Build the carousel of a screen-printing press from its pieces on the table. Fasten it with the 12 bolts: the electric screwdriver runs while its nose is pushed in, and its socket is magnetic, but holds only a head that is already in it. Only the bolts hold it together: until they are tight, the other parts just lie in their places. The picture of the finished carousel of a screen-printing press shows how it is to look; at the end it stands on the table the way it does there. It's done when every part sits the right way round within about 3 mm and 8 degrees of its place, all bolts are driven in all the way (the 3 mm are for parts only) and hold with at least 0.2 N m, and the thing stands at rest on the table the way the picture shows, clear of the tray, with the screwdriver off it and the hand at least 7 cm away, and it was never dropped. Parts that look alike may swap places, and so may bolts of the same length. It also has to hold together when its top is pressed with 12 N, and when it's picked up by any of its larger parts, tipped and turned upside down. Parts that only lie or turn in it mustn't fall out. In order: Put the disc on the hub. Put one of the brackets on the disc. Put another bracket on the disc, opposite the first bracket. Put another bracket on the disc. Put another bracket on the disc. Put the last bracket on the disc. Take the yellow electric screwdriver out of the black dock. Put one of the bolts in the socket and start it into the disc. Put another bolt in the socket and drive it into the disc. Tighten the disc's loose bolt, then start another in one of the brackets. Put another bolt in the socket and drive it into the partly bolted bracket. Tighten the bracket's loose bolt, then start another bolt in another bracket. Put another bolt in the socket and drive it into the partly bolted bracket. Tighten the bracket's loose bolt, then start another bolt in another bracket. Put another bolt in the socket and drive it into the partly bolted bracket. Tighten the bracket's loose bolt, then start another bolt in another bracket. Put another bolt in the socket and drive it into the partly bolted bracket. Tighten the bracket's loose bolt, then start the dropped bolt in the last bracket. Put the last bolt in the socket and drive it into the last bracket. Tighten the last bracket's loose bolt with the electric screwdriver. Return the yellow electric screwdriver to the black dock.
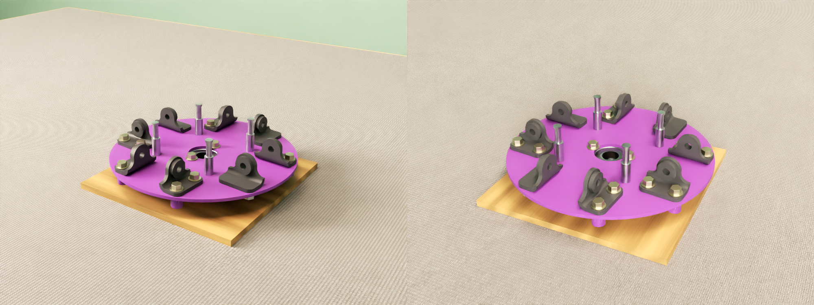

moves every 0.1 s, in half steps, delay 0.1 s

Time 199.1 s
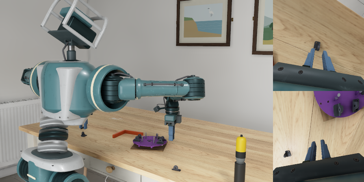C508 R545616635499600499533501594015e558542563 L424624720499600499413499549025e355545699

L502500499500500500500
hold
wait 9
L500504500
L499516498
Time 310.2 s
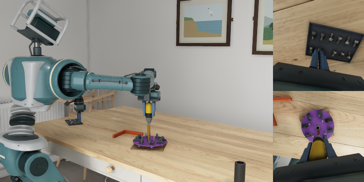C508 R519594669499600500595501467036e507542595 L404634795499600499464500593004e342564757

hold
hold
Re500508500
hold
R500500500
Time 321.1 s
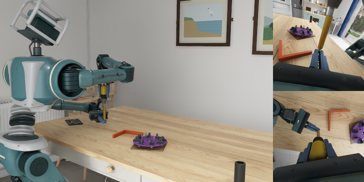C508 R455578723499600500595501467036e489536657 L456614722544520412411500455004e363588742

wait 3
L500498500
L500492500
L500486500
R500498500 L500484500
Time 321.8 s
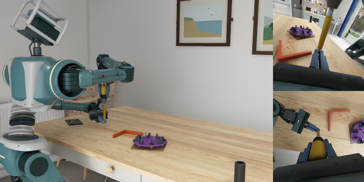C508 R455577723499600500595501467036e489536657 L456613722544520413411500455004e362587742

L500484500
hold
hold
hold
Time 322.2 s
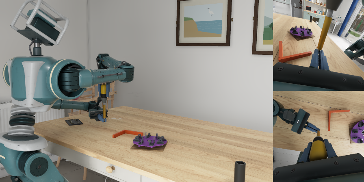C508 R455577723499600500595501467036e489535657 L456612722544521413411500455004e362587743

L502494499
Le503506495
hold
hold
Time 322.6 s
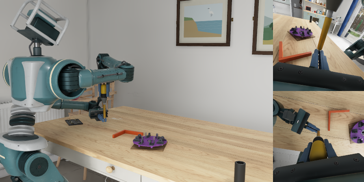C508 R455577723499600500595501467036e489535657 L456611722544521412411500455004e362588742

hold
hold
hold
hold
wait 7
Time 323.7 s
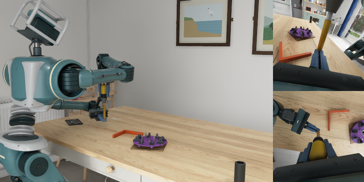C508 R455577723499600500595501467036e489535657 L456611722544520412411500455003e362588742

hold
hold
hold
L500498500500500500515
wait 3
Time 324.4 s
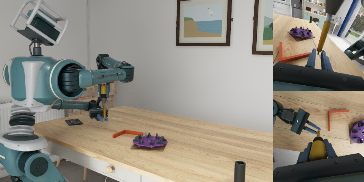C508 R455578723499600500595501467036e489536657 L456611722544520412411500455018e362588742

R500496500 L496504501
R502484499 L491504513
R506470498e501474496 L485504527500500500491
R523474487 L477506536505502496500
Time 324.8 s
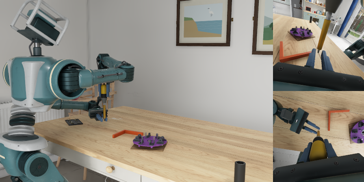C508 R455575723499600500595501467036e489534657 L455611725544520412411500455014e362587743

R546484472 L468510540515506494500
R564498455 L460514549532510487500
R574506446 L453518555545514483500
R579510442 L447520561552520479500e470464525
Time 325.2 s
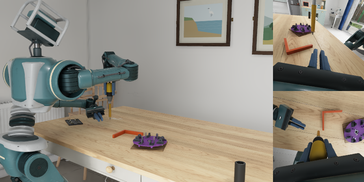C508 R470574713499600500594501467036e496534646 L445615736540538416408520465009e357584747

R583508443 L445520562554522478500
R586508444 L443520562555524480500
R586508444 L441520563553528483500
R585508442 L442516565551532483500
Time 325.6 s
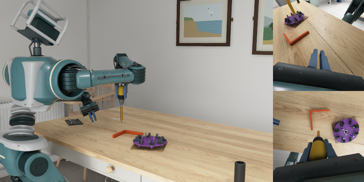C508 R488577701499600500595501467036e504535630 L433619750532563430409542496009e350578751

R585508440 L442516567550534486500
R583506441 L442518565549536488500
R583506443 L442518565549538490500
R583506443 L442516565548540493500
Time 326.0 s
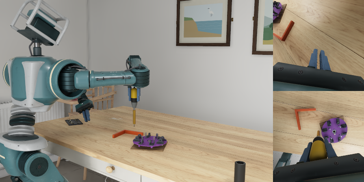C508 R504578689499600500595501467036e507537615 L422622762524581446416545531009e343572754

R582506443 L442518565545540496500
R574514447 L441518563544542500500e471474508
R564528455 L441514563544546502500
R538540473 L443510564540546503500
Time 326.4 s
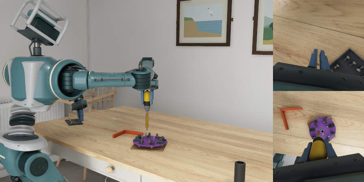C508 R521583677499600500594501467036e508539605 L407626777510596473436527572009e336567756

R515546487 L444508566539546505500
R502538499 L451506560536542508500
R501526502 L457504552529538508500
R501514502 L468504540523528506500
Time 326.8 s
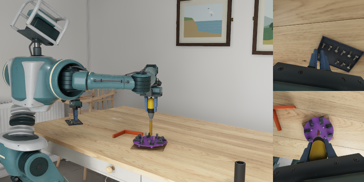C508 R522591677499600500595501467036e507542603 L397628789500600495460505591009e332564756

L479504527514518504500
L491504511507508502500
hold
hold
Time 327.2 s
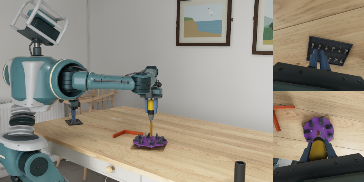C508 R522591677499600500595501467036e507542603 L395628791499600500465500594009e330564756

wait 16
L498500501
hold
hold
hold
hold
hold
R498496501 L500506500
R499496502 L498518501
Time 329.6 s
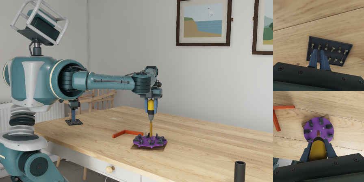C508 R522591677499600500595501467036e507542603 L395629791499600500465500594009e330564756

R497496505 L498524499
L498522501
R501498502 L500514500
R500500500 L500510500
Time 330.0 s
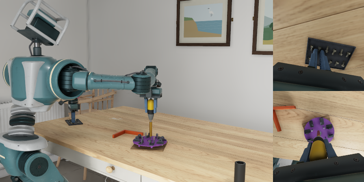C508 R522591678499600500595501467036e507542604 L395633791499600500465500594009e331565755

R500500500 L500508500
R500500500 L500506500
L500504500
hold
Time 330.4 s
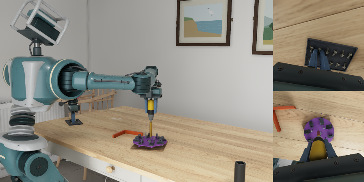C508 R522591678499600500595501467036e507542604 L395634791499600500465500594009e331566755

L500502500500500500491
hold
hold
hold
hold
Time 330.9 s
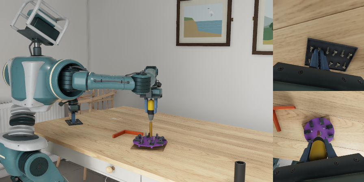C508 R522591678499600500595501467036e507542604 L395634791499600500465500594004e331566755

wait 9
R500500500
R500502500
R498506501
R498506501
R498506501
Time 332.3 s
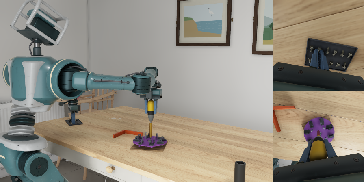C508 R522593678499600500595501467036e507543604 L395634791499600500465500594004e331566755

R500504500
R500504500
hold
hold
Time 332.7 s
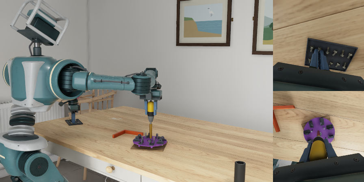C508 R522594678499600500595501467036e507543604 L395634791499600500465500594004e331566755

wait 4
R500504500
R500510500
R498514501
R498516501
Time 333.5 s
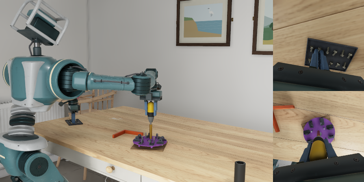C508 R522595678500600500594500467036e507544604 L395634791499600500465500594004e331566755

hold
R500512500
hold
hold
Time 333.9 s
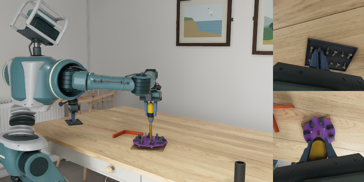C508 R522595678500600500594500467036e507544604 L395634791499600500465500594004e331566755

hold
hold
hold
hold
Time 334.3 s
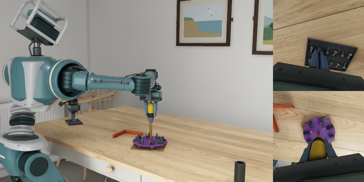C508 R522595678500600500595500467036e507544604 L395634791499600500465500594004e331566755

hold
hold
hold
hold
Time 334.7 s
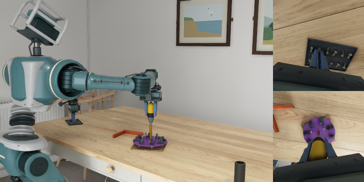C508 R522596678500600500595500467036e507544604 L395634791499600500465500594004e331566755

hold
hold
hold
hold
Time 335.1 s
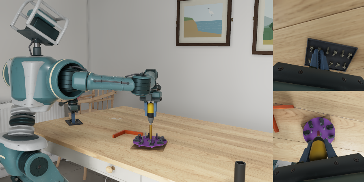C508 R522596678500600500595500467036e507544604 L395634791499600500465500594004e331566755

hold
hold
hold
hold
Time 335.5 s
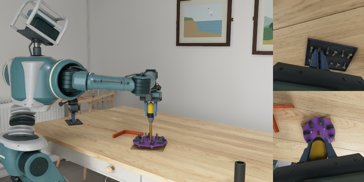C508 R522596678500600500595500467036e507544604 L395634791499600500465500594004e331566755

hold
hold
R500512500
R500514500
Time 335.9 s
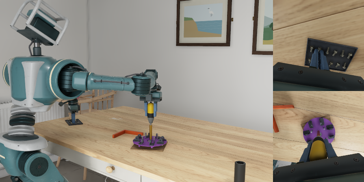C508 R522596678499600500595500467036e507544604 L395634791499600500465500594004e331566755

R500514500
hold
R498514501
hold
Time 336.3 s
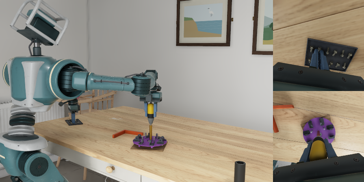C508 R522597678500600500594500467036e507544604 L395634791499600500465500594004e331566755

R500514500
R500514500
R500516500
hold
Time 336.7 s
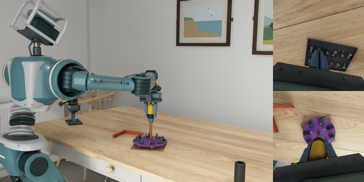C508 R522597678500600500595500468035e507544604 L395634791499600500465500594004e331566755

hold
hold
hold
hold
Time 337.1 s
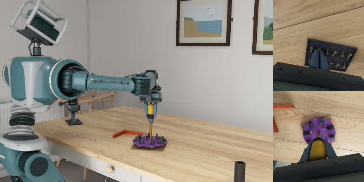C508 R522597678500600500595500467035e507545604 L395634791499600500465500594004e331566755

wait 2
Re496534501
R498510501
R498498501
R498484501
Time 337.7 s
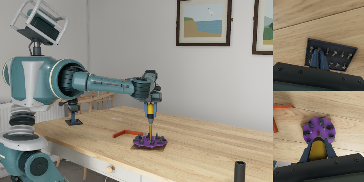C508 R521596678500600500595500467035e507548604 L395634791499600500465500594004e331566755

R498476499
R496472493
R493482481
R492496473
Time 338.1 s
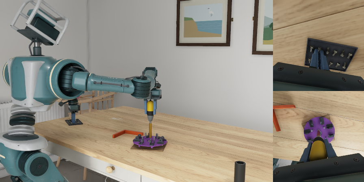C508 R521592676499600500595501467035e507547602 L395634791499600500465500594004e331566755

R492502471
R490500474
R493500475
R495500483
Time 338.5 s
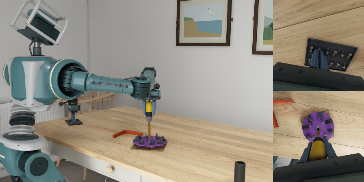C508 R519593669499600500595500467035e507546596 L395634791499600500465500594004e331566755

R498500492
hold
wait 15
R500502500
R500508500
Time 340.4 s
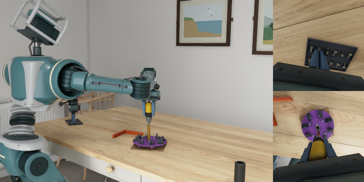C508 R519593669499600500595501467035e506547595 L395634791499600500465500594004e331566755

R500512500
R500512500
R500514500
R500514500
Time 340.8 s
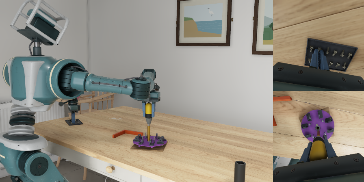C508 R519595669499600500594501467035e506547595 L395634791499600500465500594004e331566755

hold
R499510498501500502500
R499512498
R498514501
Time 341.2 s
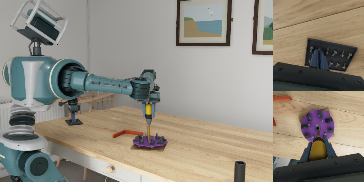C508 R519595669499600500594501467035e506547595 L395634791499600500465500594004e331566755

hold
R498512501
hold
R500514500
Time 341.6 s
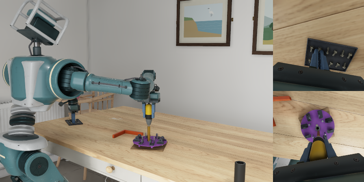C508 R519596669500600500594500467035e506548595 L395634791499600500465500594004e331566755

hold
R498514501
R498510499
R498512499
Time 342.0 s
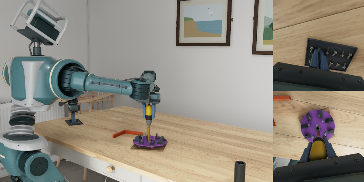C508 R519597669500600500595500468035e506548595 L395634791499600500465500594004e331566755

hold
R498514501
hold
hold
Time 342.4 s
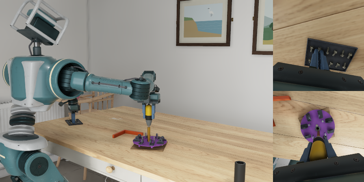C508 R519597669500600500594500467035e506548595 L395634791499600500465500594004e331566755

hold
hold
Re496534501
Le499496502
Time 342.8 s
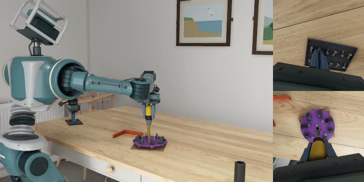C508 R519597669500600500594500467035e506550595 L395634791499600500465500594004e331566755

hold
hold
hold
hold
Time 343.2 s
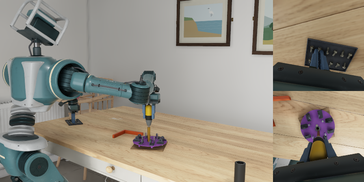C508 R519597669500600500594500467035e506551595 L395634791499600500465500594004e331565756

hold
hold
hold
hold
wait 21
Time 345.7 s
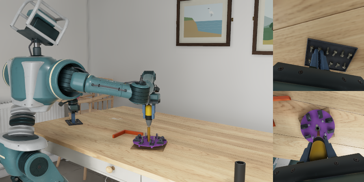C508 R519597669500600500594500467035e506551595 L395634791499600500465500594004e331565756

R498510501 L500498500
R498500501 L500486500
R498486501 L502470499
R500472500 L512464490493494498500
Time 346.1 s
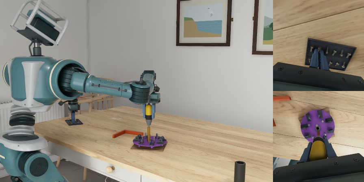C508 R519596669499600500594501467035e506551595 L395631791499600500465500594004e330564756

R496454501 L522468475486482496500
R486436510 L543480452475466493500
R474436524 L562494434464454492500
R450454543e506476542 L574500423454448492500
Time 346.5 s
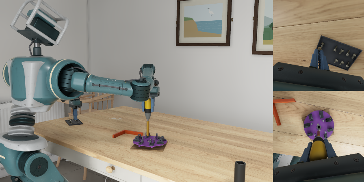C508 R516584671499600500594501467035e507548599 L403626782505598483445517582004e334565756

R427476558e505476553 L574500418450446493500
R417486565e503474562 L569496416449446498500
R416488570 L568492416449448502500
R418488569e494476574 L570494418445450505500
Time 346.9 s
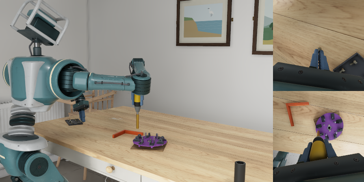C508 R497580687499600500595501467035e507543612 L421625762521584450418543537004e342572754

R417490572e490472576 L574496418442452508500e541530484
R418490571 L575496420441456513500
R419490573 L576494418440460517500
R419484573 L581488419439464520500
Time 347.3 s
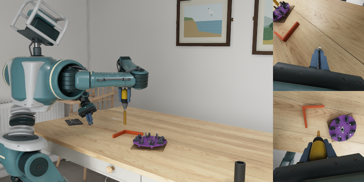C508 R480578702499600500595501467035e504539630 L438623745533559427409539490004e352579750

R419488567 L578492417438466522500
R417492567 L579492419436470524500
R421494564502500499500 L571490428443476525500
R423492566 L559490437450482521500
